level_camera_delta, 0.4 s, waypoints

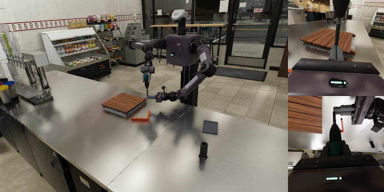R -12 507 1400, -17 82 -55, 95 0 -30, 36. L 2 662 1409, -95 12 30, 30 0 95, 2. Base. Camera 751, -2 42 91, 100 6 0

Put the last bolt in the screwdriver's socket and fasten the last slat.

R501499501500500500490 L501499499500500500508 B500500500
